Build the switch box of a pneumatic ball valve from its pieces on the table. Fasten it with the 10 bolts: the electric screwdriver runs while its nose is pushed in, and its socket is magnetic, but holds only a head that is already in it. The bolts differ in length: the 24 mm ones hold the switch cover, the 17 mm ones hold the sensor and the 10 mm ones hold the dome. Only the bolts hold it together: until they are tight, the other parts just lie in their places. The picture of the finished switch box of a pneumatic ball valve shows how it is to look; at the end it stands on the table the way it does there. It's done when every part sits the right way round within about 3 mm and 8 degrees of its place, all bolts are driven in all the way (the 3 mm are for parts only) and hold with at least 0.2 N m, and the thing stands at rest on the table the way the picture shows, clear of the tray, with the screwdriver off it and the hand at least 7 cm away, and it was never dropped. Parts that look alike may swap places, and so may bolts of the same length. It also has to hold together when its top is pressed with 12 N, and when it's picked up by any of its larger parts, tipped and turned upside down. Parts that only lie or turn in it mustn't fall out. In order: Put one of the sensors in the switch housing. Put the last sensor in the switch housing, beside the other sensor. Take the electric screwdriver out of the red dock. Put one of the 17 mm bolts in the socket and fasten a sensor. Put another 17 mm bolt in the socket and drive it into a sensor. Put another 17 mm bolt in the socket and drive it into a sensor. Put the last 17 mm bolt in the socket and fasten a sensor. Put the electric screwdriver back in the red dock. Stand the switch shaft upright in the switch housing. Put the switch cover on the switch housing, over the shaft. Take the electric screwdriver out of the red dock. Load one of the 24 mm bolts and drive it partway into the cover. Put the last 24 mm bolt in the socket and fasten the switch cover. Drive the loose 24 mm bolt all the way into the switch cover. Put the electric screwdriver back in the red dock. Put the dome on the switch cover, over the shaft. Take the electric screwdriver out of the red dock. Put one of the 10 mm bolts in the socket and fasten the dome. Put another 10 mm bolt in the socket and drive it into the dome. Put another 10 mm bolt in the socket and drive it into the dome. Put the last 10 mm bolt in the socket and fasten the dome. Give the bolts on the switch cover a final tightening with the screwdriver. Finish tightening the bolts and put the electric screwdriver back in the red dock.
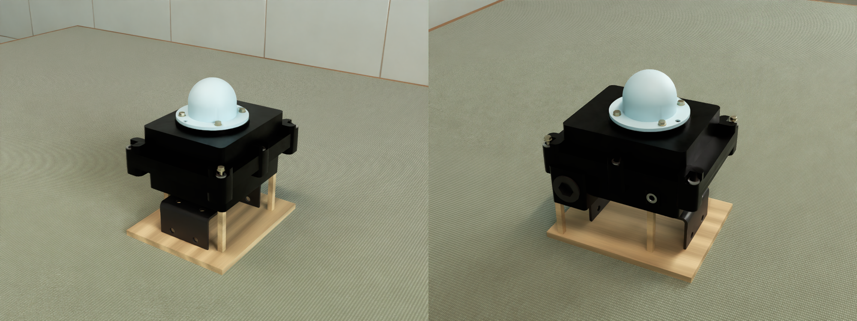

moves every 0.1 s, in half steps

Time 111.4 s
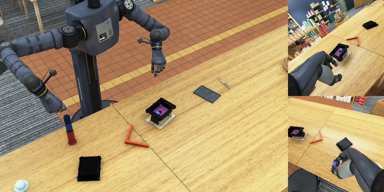C542 R397786555515581556558538428003t515534624i516560625m506545564r490543557l478542552e322741607 L508808644484597483469512594017t515475625i515431625m507457574r490460566l478461559e528799745

R588482547507464510500 L425544467491514504500
R591490548508466507500 L425546467492514506500
R591496548508468507500 L422546466492514506500
R589502549509468509500 L419546465493514503500
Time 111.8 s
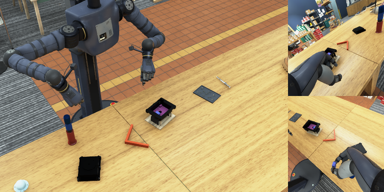C542 R416784566494579562572546448003t515534624i516560625m506545564r490543557l478542552e332743594 L491818636479595479479517596017t515475625i515431625m507457574r490460566l478461559e520808741

R590508550509466509500 L419544465493514503500
R590518550508468507500e577512437 L422544466491514504500
R591530548506470508500 L423546468491514504500
R588544545506470508500 L422548471494512505500
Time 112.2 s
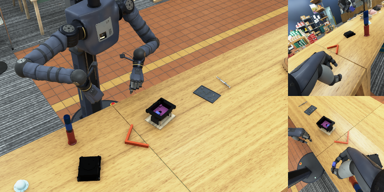C542 R434789577474574562578554469003t515534624i516560625m506545564r490543557l478542552e350747580 L474828628473593476489522597017t515475625i515431625m507457574r490460566l478461559e510814736

R579558540507470506500e590524455 L421548469494512505500
R569566534507472506500 L424544465493512503500
R551570529505476506500 L427540468495510503500
R536570525503480505500 L434534472495508503500
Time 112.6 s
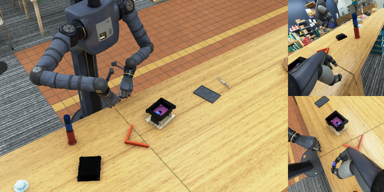C542 R447803584457569559580559488003t515534624i516560625m506545564r490543557l478542552e368753572 L457837621469592475496525597017t515475625i515431625m507457574r490460566l478461559e501819730

R524556518501486502500 L450526477496506502500
R514536511501490502500 L466520485496504502500
R506518504 L483510492498502501500
hold
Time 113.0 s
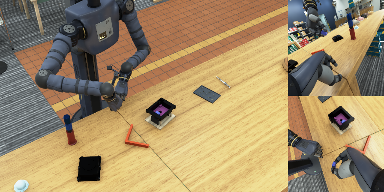C542 R450810585453568556579560494003t515534624i516560625m506545564r490543557l478542552e375757571 L451841618468591474499527596017t515475625i515431625m507457574r490460566l478461559e495821727

hold
hold
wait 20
L503500501
R501506497495500498500 L514494507
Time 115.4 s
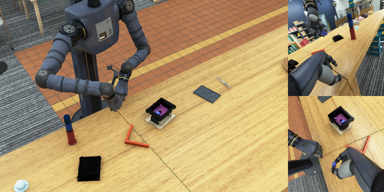C542 R450810585453568556580560493003t515534624i516560625m506545564r490543557l478542552e374757571 L451841618468591474499527596017t515475625i515431625m507457574r490460566l478461559e496821727

R504514494487500495500 L530484517502496499500
R507524492478498495500e496492500 L551472529505492497500
R506532490470498492500 L566464537506490495500
R509534487464498490500 L574460545506488495500e546486531
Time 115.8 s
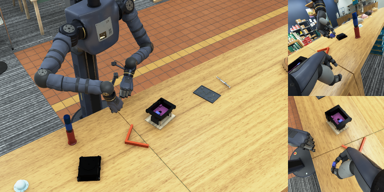C542 R451815583456578544582555485003t515534624i516560625m506545564r490543557l478542552e373756571 L462835624471592475494524597017t515475625i515431625m507457574r490460566l478461559e502819732

R508534489463498491500 L573460547507488497500
R507530488463498491500 L577458546509486496500
R505528487464498490500 L583456540510486493500
R504528489464498490500 L583454540510486493500
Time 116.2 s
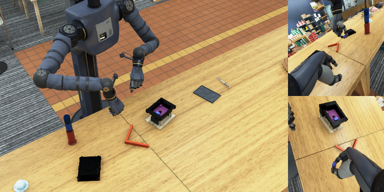C542 R453823579461590520586543473003t515534624i516560625m506545564r490543557l478542552e371757572 L479826634477595478485519597017t515475625i515431625m507457574r490460566l478461559e511814739

R502528490463498491500 L581454539510484493500
R503530492462498489500 L581456539510484493500
R504534494462498489500e499508503 L579460540509484496500
R504536494463498491500 L578458543509484496500
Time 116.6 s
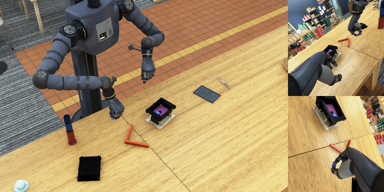C542 R454830576468594494589528464003t515534624i516560625m506545564r490543557l478542552e370759572 L497816643483597482474513596017t515475625i515431625m507457574r490460566l478461559e520806745

R506536493463498491500 L580456544510484493500
R506538493464498490500 L579454545510484493500
R506538493464498490500 L579452545510484493500
R503540492464498490500 L579454545510484493500
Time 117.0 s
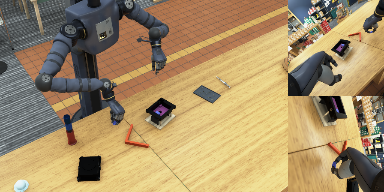C542 R455838574475591468591511460003t515534624i516560625m506545564r490543557l478542552e373765573 L514806653490599487463508592017t515475625i515431625m507457574r490460566l478461559e528797752

R501540493467498491500 L579454545511484495500
R500536496475498494500 L579456545511486495500
R499530498485498496500 L579458545508486494500
R500516500 L581460546508486494500
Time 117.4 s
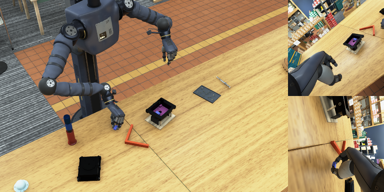C542 R456846572480585452592499460003t515534624i516560625m506545564r490543557l478542552e375772575 L532797663495600493453504588017t515475625i515431625m507457574r490460566l478461559e533787759

L582460547508486494500
R499500498 L577462546508488494500
L566464542507490497500
L550474532505492497500
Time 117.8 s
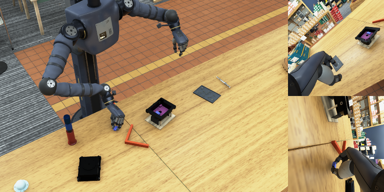C542 R456846572480585451592499460003t515534624i516560625m506545564r490543557l478542552e375772575 L549789673499600499445501583017t515475625i515431625m507457574r490460566l478461559e535778765

L535482519503494496500
L519492508
hold
hold
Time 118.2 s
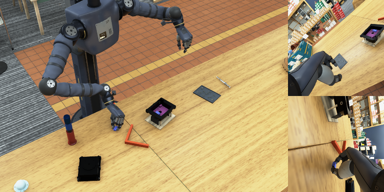C542 R456846572480585451592499460003t515534624i516560625m506545564r490543557l478542552e375772575 L554786676500600500443500582017t515475625i515431625m507457574r490460566l478461559e535776767

hold
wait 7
R500504500
R500508500
R501510502
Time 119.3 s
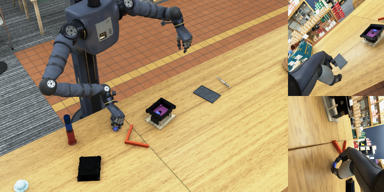C542 R456847572480585451592499460003t515534624i516560625m506545564r490543557l478542552e375773575 L554786676501600500443500582017t515475625i515431625m507457574r490460566l478461559e535776767

R501508502t501504499i501495499
R501504502t500501500i500499500
Rt501499500i500501500e506498495
Rt501498500i500503500
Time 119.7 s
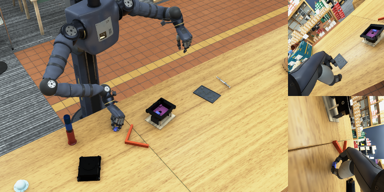C542 R456848572480585451592499460004t515534624i516560625m506545564r490543557l478542552e376773575 L553786676501600500443500582017t515475625i515431625m507457574r490460566l478461559e535777766

Rt501497500i500504500
Rt501497500
Rt501497500
Ri499503500
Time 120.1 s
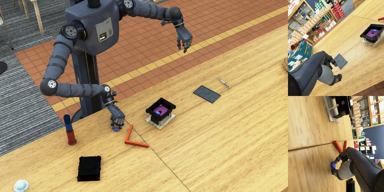C542 R456848572480585451592499460007t515532624i516562625m506545564r490543557l478542552e376773574 L554786676501600500443500582017t515475625i515431625m507457574r490460566l478461559e536777766

R500500500
R500490500t502498500i500503500
R499480498i500500501
R499478498t500499500i500499500m500500502r500499502l501498502
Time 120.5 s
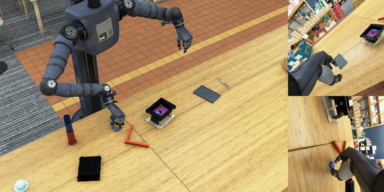C542 R456846572480585451592499460011t516530624i515565625m506545564r490543557l478542552e375772574 L554786676500600500443500582017t515475625i515431625m507457574r490460566l478461559e536777766

R500482500m500499506r500500504l500499503
R501488502m500499506r500499503l500499504
R500496500m500501504r500497504l500499503
Rm500500502r500498504l500500502
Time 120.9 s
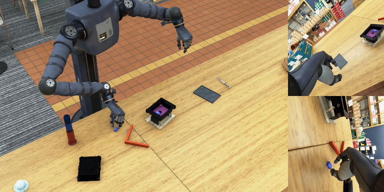C542 R456843572480585451592499460010t516529624i515564625m507544570r490541561l478540556e375771574 L554786676501600500443500582017t515475625i515431625m507457574r490460566l478461559e536777766

Rm500500502r500498503l500500502
R500500500m500500502r500500502
Rm500500502r500501503l501499503
Rr500501502
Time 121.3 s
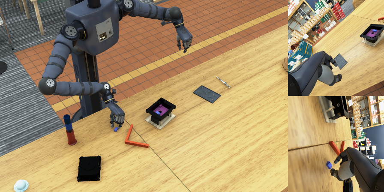C542 R456843572480585451592499460010t516529624i515564625m507544573r490540565l478539559e375771574 L554786676501600500443500582017t515475625i515431625m507457574r490460566l478461559e536777766

Rm500500502
Rm500500501
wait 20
Rt500497500i500503500
R500500500501496502500t500490500i500510500
R500498500505490502500
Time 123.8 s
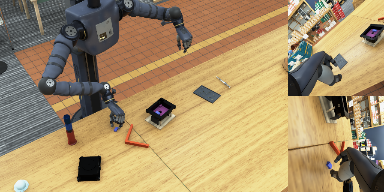C542 R456843572480585452593500462018t516524624i515570625m507544574r490540566l479539559e375771574 L554786676501600500443500582017t515475625i515431625m507457574r490460566l478461559e536777766

R497498499511482504500
R497498499513474505500
R499496498516470506500
R499494498516468506500
